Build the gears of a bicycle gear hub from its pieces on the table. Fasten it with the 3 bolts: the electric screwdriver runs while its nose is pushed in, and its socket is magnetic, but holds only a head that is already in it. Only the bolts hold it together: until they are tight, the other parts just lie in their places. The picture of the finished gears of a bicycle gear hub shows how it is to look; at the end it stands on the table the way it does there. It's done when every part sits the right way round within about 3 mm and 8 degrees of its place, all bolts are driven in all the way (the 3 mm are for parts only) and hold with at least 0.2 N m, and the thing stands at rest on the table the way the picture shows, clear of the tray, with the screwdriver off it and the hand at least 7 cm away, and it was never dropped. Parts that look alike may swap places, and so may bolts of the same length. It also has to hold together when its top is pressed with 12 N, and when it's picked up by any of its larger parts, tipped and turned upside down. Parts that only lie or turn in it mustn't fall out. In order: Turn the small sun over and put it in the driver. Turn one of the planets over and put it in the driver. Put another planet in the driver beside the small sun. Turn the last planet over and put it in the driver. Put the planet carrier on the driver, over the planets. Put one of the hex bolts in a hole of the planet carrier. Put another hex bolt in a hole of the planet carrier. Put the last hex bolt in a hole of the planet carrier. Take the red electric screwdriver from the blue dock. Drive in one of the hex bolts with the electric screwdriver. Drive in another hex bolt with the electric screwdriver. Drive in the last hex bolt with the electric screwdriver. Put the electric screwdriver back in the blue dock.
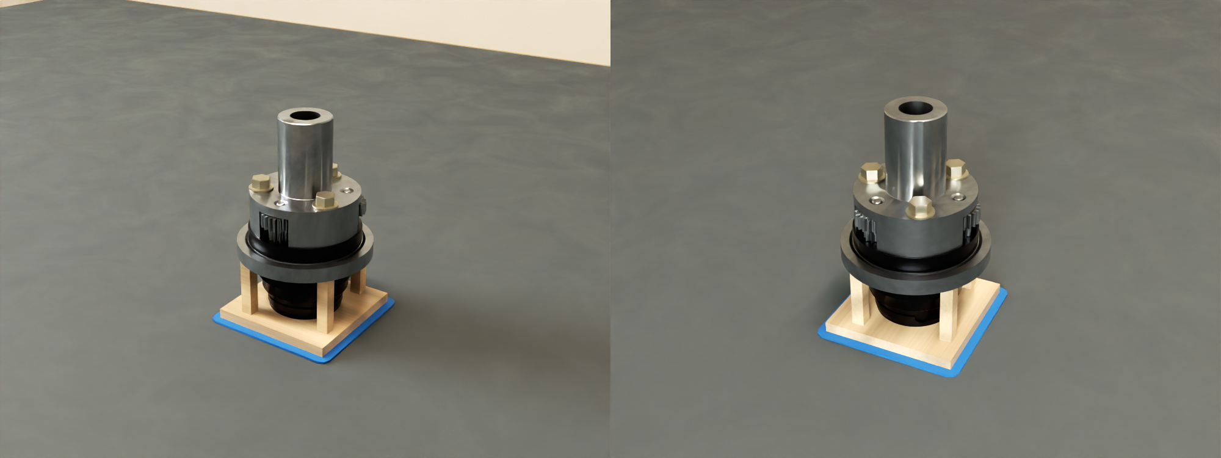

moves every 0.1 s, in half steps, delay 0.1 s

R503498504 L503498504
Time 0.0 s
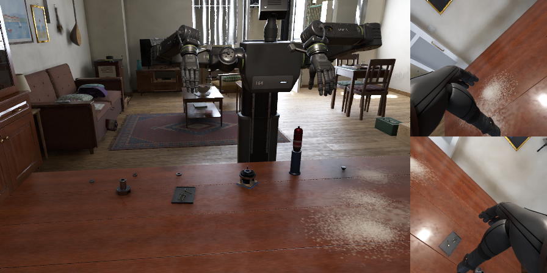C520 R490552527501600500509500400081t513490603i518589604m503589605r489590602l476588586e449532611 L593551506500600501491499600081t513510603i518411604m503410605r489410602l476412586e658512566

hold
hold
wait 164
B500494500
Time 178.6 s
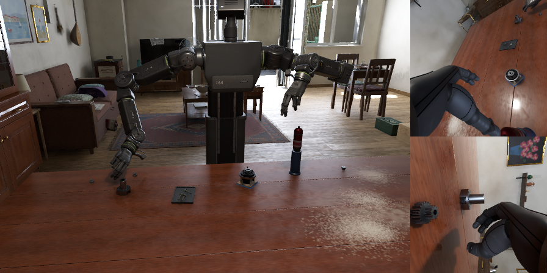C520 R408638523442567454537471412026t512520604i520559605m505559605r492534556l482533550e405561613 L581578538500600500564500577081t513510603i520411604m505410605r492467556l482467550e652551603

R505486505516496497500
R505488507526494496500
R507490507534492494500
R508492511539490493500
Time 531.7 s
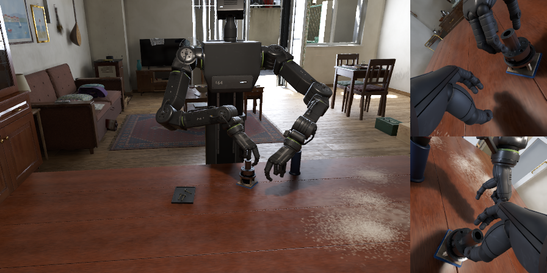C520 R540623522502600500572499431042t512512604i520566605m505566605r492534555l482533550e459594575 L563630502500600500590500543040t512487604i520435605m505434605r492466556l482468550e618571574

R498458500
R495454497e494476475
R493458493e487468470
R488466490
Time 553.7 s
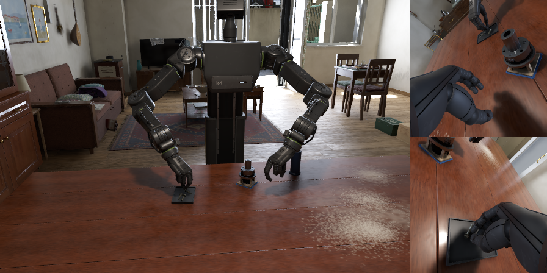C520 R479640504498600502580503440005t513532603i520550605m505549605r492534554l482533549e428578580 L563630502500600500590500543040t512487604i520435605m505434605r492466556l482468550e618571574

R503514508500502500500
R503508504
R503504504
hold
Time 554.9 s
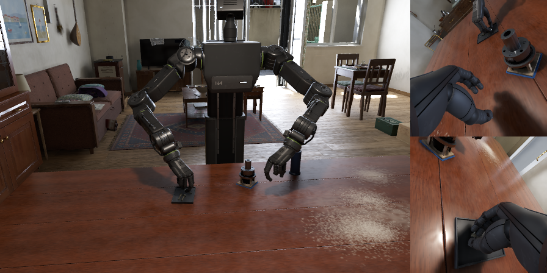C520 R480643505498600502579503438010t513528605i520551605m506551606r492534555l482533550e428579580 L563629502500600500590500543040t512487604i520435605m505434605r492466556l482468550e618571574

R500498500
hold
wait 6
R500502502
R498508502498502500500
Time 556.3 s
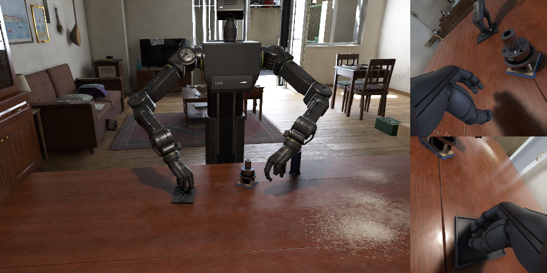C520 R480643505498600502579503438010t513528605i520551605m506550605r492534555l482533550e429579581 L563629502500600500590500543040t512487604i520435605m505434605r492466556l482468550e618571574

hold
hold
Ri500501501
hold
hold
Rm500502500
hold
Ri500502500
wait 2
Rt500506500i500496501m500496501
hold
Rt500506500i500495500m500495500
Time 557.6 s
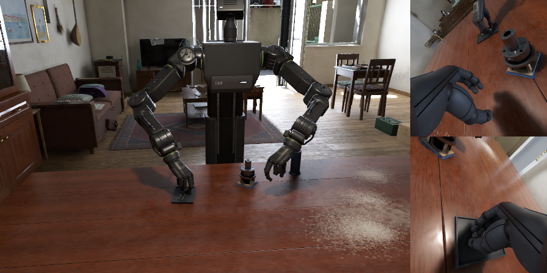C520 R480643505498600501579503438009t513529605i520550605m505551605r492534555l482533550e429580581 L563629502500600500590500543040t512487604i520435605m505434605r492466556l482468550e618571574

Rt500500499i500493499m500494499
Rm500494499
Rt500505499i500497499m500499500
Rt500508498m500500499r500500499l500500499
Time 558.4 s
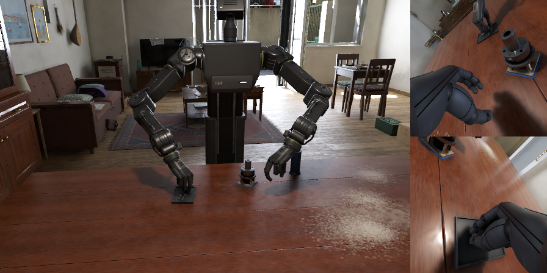C520 R480643505498600501579503438002t512532605i520546606m506547605r492534554l482533548e429580580 L563629502500600500590500543040t512487604i520435605m505434605r492466556l482468550e618571574

hold
hold
Rt502506498
hold
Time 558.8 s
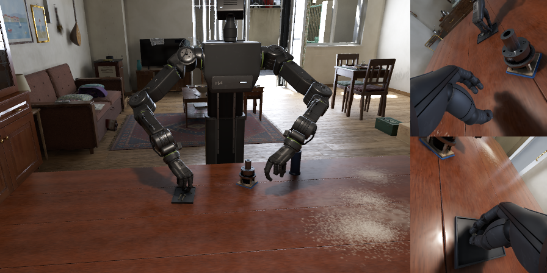C520 R480643505498600502579503438002t512532605i520546606m506547605r492534553l482534547e429580580 L563629502500600500590500543040t512487604i520435605m505434605r492466556l482468550e618571574

R500496502
R500488502
R500482500
R500476502
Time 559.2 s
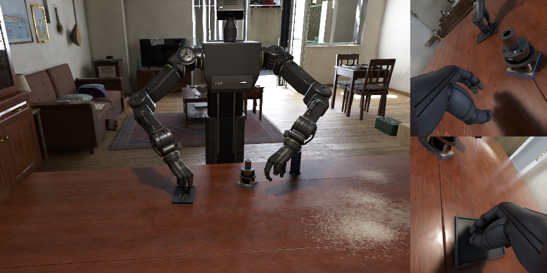C520 R480643505498600502579503438002t513532605i520546606m506547605r492534552l482534547e429579580 L563630502500600500590500543040t512487604i520435605m505434605r492466556l482468550e618571574

R500480502
hold
R500494502
hold
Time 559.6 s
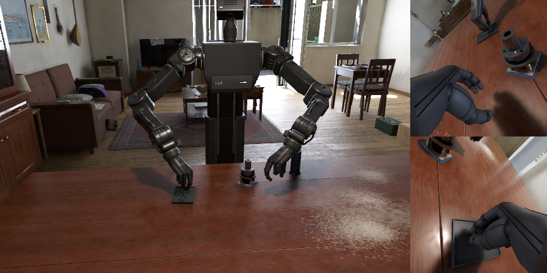C520 R480640505498600502579503438002t513533605i520546606m506547605r492534552l482534547e428578581 L563629502500600500590500543040t512487604i520435605m505434605r492466556l482468550e618571574

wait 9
R500496502 L500496502
R500492502 L500492502
R500486500t501505499 L500486502
R500478500 L498478502
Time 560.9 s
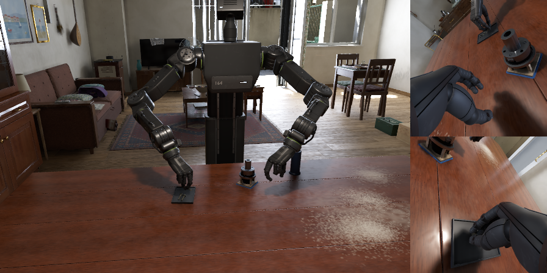C520 R480640505498600502579503438002t513533605i520546606m506547605r492534552l482534547e427578581 L563629502500600500590500543040t512487604i520435605m505434605r492466556l482468550e618571574

R500470500 L499470504
R500462500 L501466504
R500458500 L500468502
R502458500 L502476502
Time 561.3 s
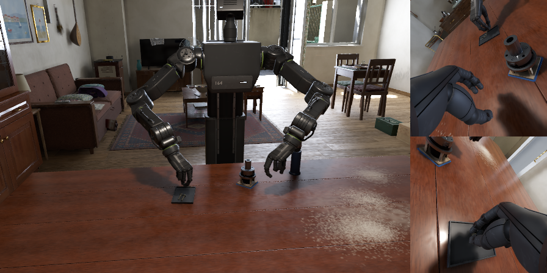C520 R479635504498600502579503438002t513532605i520546606m506547605r492534552l482534547e426576580 L563625502500600500590500543040t512487604i520435605m505434605r492466556l482468550e620569574

R500464502 L500484502
R501474504
R501482504
hold
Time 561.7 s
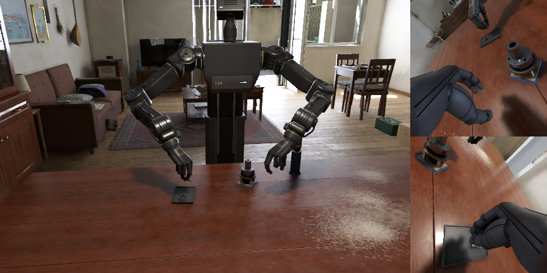C520 R479630504498600501579503438002t513532605i520546606m506547605r492534552l482534547e425575580 L563622502500600500591500543040t512487604i520435605m505434605r492466556l482468550e620568574

hold
hold
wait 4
B500501502
B503507512
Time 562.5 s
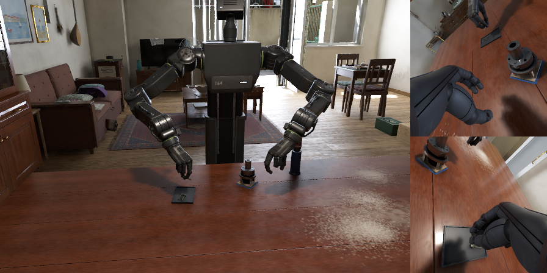C520 R479629504498600502579503438002t513532605i520546606m506547605r492534552l482534547e425574580 L563622502500600500590500543040t512487604i520435605m505434605r492466556l482468550e621568574

B506516528
L508500501 B509525545
B511532556
R507496503500500502500 B512535560
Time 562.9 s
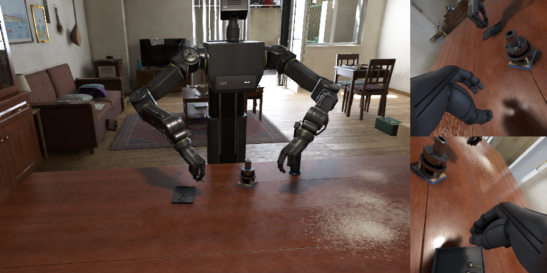C520 R501629498498600502584503447002t513532605i520546606m506547605r492534552l482534547e444574565 L584622504500600500586500551040t512487604i520434605m505434605r492466556l482468550e639568584

B511532556
B509525545
R492498503 B506516529
hold
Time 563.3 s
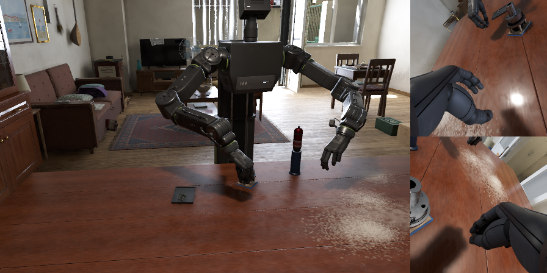C520 R536629494496600501591504459002t513532605i520546606m506547605r492534552l482534547e463574554 L617622511499600500578500563040t512487604i520434605m505434605r492466556l482468550e655568595

hold
hold
hold
hold
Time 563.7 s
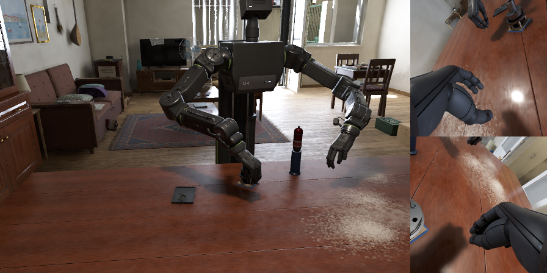C520 R539629493497600501592503461002t513532605i520546606m506547605r492534552l482534547e467574552 L620622513500600500576500564040t512487604i520434605m505434605r492466556l482468550e658568597

hold
hold
hold
hold
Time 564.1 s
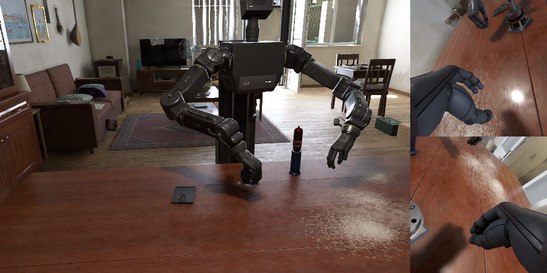C520 R539629493497600501592503461002t513532605i520546606m506547605r492534552l482534547e467574552 L620622512500600500576500564040t512487604i520434605m505434605r492466556l482468550e658568597

hold
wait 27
Rt501506498
hold
hold
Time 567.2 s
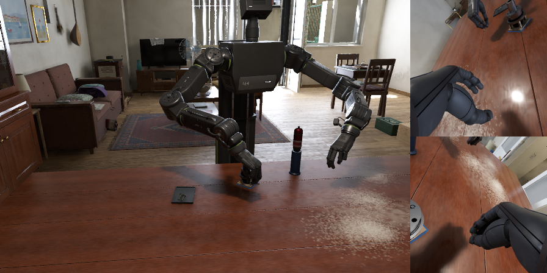C520 R539629493497600501592503461002t513533605i520547606m506547605r492534552l482534547e467574552 L620622512500600500576500564040t512487604i520434605m505434605r492466556l482468550e658568597

hold
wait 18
R501498504498498500500 L494496503t500495500i500505500m500505500
R499494506496496501500 L484492503500498500500
R497490509492490503500 L466484502500494500500t500499500i500501500m500500501
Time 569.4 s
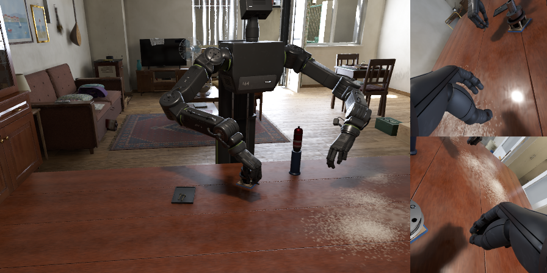C520 R539629493497600501592503461002t513533605i520547606m506547605r492534552l482534547e467574552 L620622512500600500576500565035t512485604i520437605m505437605r492466556l482468550e658568597

R496486513487484506500 L441478502500490500500t500495500i500502500m500501500r500500499l500499499
R495482517481478509500 L417472504500486500500t500494499m500502499r500500497l500500498
R494480523475472510500 L397468503500482500500m500503499
R493478528472466513500 L383468504498480500500t500502500m500501500r500500501l500500501
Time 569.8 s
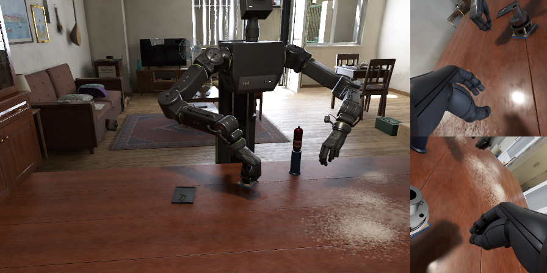C520 R538626495493599491596504471002t513533605i520547606m506547605r492534552l482534547e464572553 L608618513500600501572499570026t513478604i520440605m505439605r492466553l482467549e656568595

R491476530472464513500 L375472505498480500500
R491476530470464513500 L369482508498480500500i500499500
R491476530470464513500 L369494504498478502500
R491476528470464513500 L368508500498478502500e428518455
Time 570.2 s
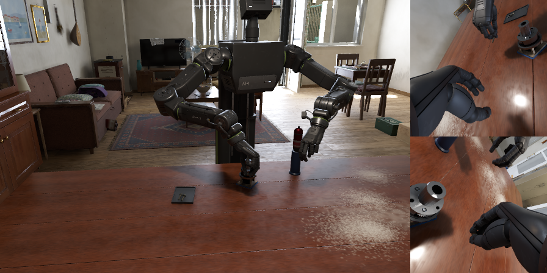C520 R537623499490596475599507488002t513533605i520547606m506547605r492534552l482534547e460570555 L590615513501600500564499577030t512482604i520440605m505439605r492466555l482467550e651568591

R493476528472464513500 L370522498498478500500
R492476526472464513500 L380530498500480500500
R493476528470464513500 L394534500500482500500
R490476526470464513500 L419528502498486500500
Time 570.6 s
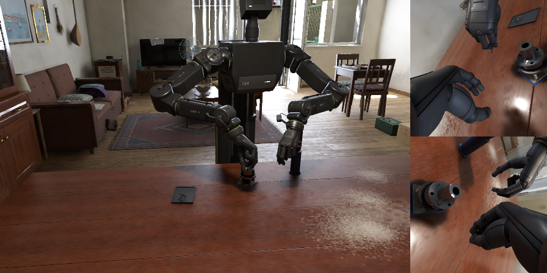C520 R535619502490590457599514506002t513533605i520547606m506547605r492534552l482534547e456567557 L570619512500600501555499584030t512482604i520439605m505439605r492466555l482467550e639572584

R491476528470462513500 L446524503498490500500
R491476528470462515500 L470514501498494500500
R490476526470464515500
R490478526470464513500
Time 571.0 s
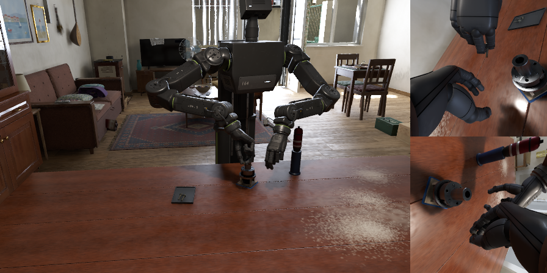C520 R533615506495579438593526525002t513533605i520547606m506547605r492534552l482534547e451562559 L561623512500600500550500587030t512482604i520439605m505439605r492466555l482467550e629575581

R488480526470464513500
R488482526470464513500
R488484526470464513500
R490488526470464513500
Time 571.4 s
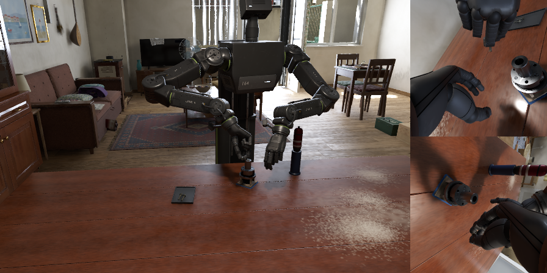C520 R532612509502568427586536536002t513533605i520547606m506547605r492534552l482534547e448559562 L560623512500600500550500587030t512482604i520439605m505439605r492466555l482467550e629575581

R490490526470464513500
R490494526470464513500
R490494526470464513500
R490496526470464513500
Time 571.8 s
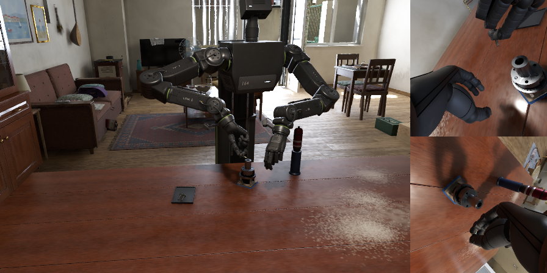C520 R530610513515554417573551546002t513533605i520547606m506547605r492534552l482534547e443554565 L560623512500600500550500587030t512482604i520439605m505439605r492466555l482467550e629575581

R490498524470464515500
R490500524470464515500
R490500524470464513500
R490500524470464513500
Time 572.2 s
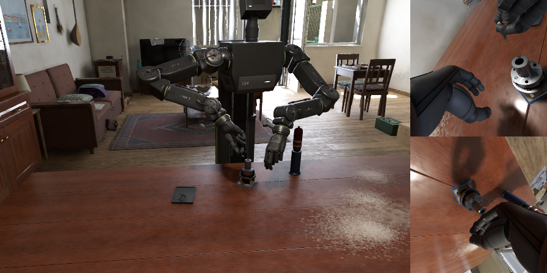C520 R529610515526543414560563549002t513533605i520547606m506547605r492534552l482534547e441551567 L560623512500600500550500587030t512482604i520439605m505439605r492466555l482467550e629575581

R488502524470464513500
R488502522470464513500
R486502523470462513500
R486504525470462513500
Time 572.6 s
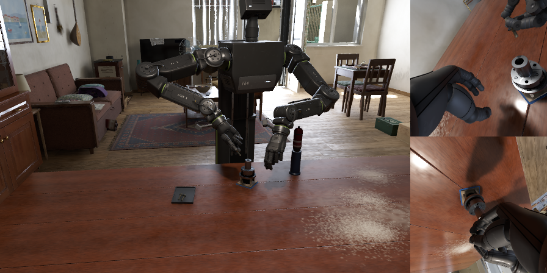C520 R527610519541531414545575549002t513533605i520547606m506547605r492534552l482534547e439547570 L560623512500600500550500587030t512482604i520439605m505439605r492466555l482467550e629575581

R486504523470464513500
R488508522470464513500m500497499
R488510522470464513500
R488510522470464513500
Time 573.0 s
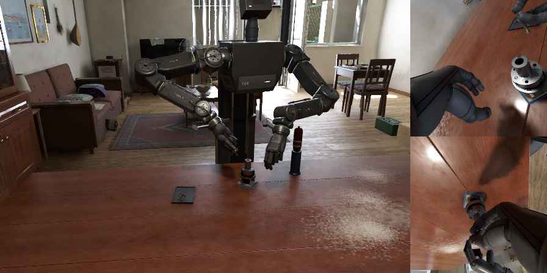C520 R526611522557520420530585543002t513533605i520547606m506547605r492534552l482534547e437544573 L560623512500600500550500587030t512482604i520439605m505439605r492466555l482467550e629575581

R486512523470464515500
R487514520470464515500
R487518518470464513500
R487522518470464513500
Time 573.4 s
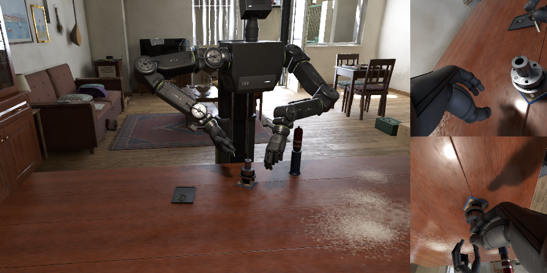C520 R524613526572512432513594530002t513533605i520547606m506547606r492534552l482534547e436541574 L560623512500600500550500587030t512482604i520439605m505439605r492466555l482467550e629575581

R489524520470464513500
R489526520470464513500t502505499
R492528522470464513500
R495528519472466513500
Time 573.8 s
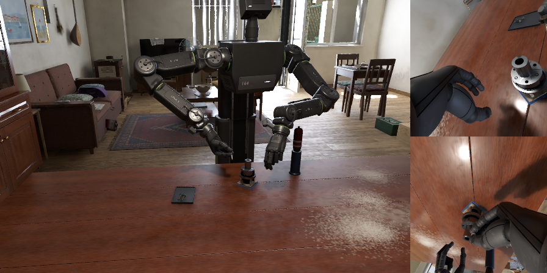C520 R522616528583507444503598517002t513532605i520547606m506547605r492534552l482534547e436542575 L560623512500600500550500587030t512482604i520439605m505439605r492466555l482467550e629575581

R502526514475472510500
R513520504481478509500t501505498
R528514497489486506500
R535508490492492503500
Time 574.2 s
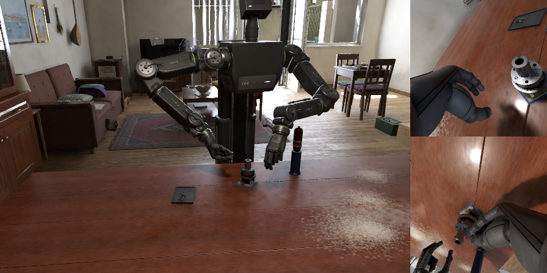C520 R523620530590506457495600504002t514532605i520547606m506547605r492534552l482534547e436544574 L560623512500600500550500587030t512482604i520439605m505439605r492466555l482467550e629575581

R539506489
R535504490t500505499
R527502493
R516500497
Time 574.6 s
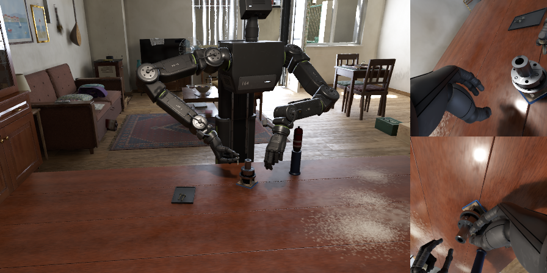C520 R529621528591506459495600502002t513532605i520547606m506547605r492534552l482534547e439549571 L560623512500600500550500587030t512482604i520439605m505439605r492466555l482467550e629575581

R508500501
hold
hold
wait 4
Rm499498499
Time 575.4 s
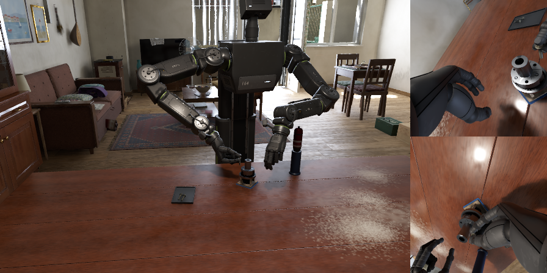C520 R531622527591506459494600502002t513532605i520547606m506547605r492534552l482534547e440550570 L560623512500600500550500587030t512482604i520439605m505439605r492466555l482467550e629575581

hold
hold
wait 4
Rm500499499
hold
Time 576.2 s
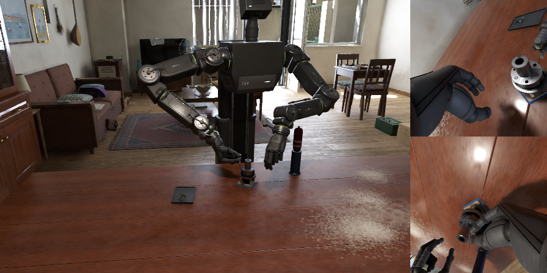C520 R531622527591506459494600502002t513532605i520547606m505547605r492534552l482534547e440550570 L560623512500600500550500587030t512482604i520439605m505439605r492466555l482467550e629575581

hold
hold
hold
Rt500505498
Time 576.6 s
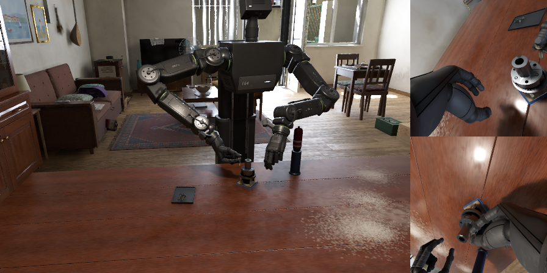C520 R531622527591506459494600502002t513533605i520547606m505547605r492534552l482534547e440550570 L560623512500600500550500587030t512482604i520439605m505439605r492466555l482467550e629575581

hold
hold
hold
hold
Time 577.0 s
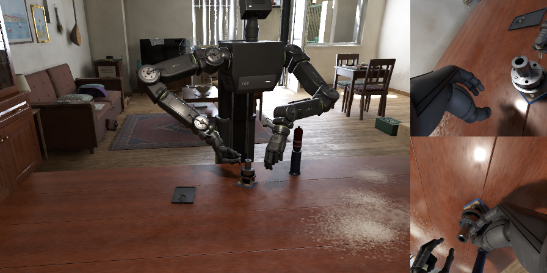C520 R531622527591506459494600502002t512533605i520547606m505547605r492534552l482534547e440550570 L560623512500600500550500587030t512482604i520439605m505439605r492466555l482467550e629575581

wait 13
Rt501505499
hold
hold
Ri499496499
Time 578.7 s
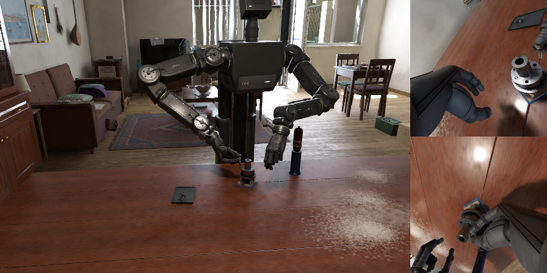C520 R531622527591506459494600502002t512533605i520547606m505547605r492534552l482534547e440550570 L560623512500600500550500587030t512482604i520439605m505439605r492466555l482467550e629575581

hold
hold
hold
hold
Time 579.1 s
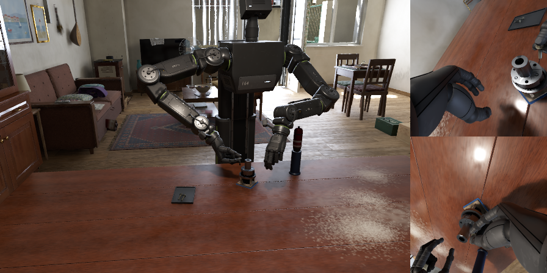C520 R531622527591506459494600502002t512533605i520546606m505547605r492534552l482534547e440550570 L560623512500600500550500587030t512482604i520439605m505439605r492466555l482467550e629575581

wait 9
R502500502498500498500
R502502502495500493500
R504504501490500488500
R507504503487500482500
R509506503484500478500
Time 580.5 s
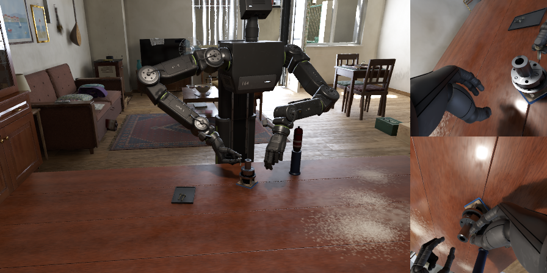C520 R531622527591502459497600499002t512533605i520546606m505547605r492534552l482534547e439552571 L560623512500600500550500587030t512482604i520439605m505439605r492466555l482467550e629575581

R504506501482500475500
R500508500480502475500
R493510497480504475500e517614623
R491510497480504477500
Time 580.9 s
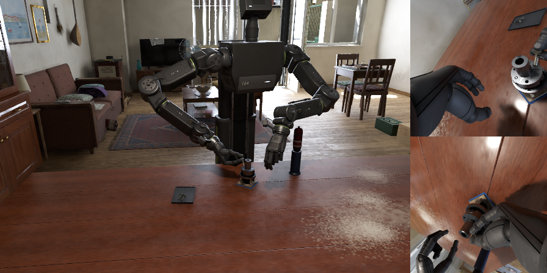C520 R533622527591486461511599491002t512533605i520546606m505547605r492534552l482534547e439565582 L560623512500600500550500587030t512482604i520439605m505439605r492466555l482467550e629575582

R494510499483504481500
R496508501487504484500
R500506502490502490500
R500504502495502493500 L500500502
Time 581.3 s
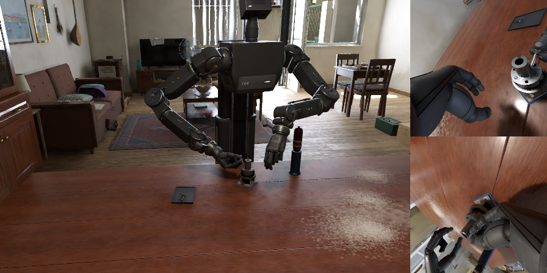C520 R532623527588472461522596481001t512533605i520546606m505547605r492534552l482534547e444580599 L560623512500600500550500587030t512482604i520439605m505439605r492466555l482467550e629575581

hold
hold
hold
hold
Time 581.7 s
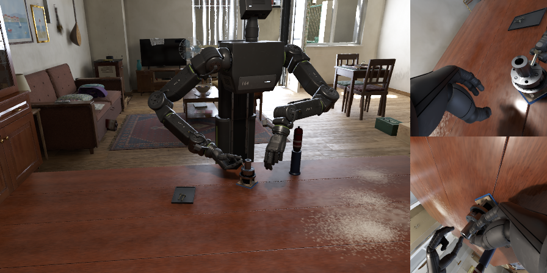C520 R532624527587468461525594479001t512533605i520546606m505547605r492534552l482534547e446584602 L560623512500600500550500587030t512482604i520439605m505439605r492466555l482467550e629576581

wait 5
R503500504498500500500
hold
hold
R501500504
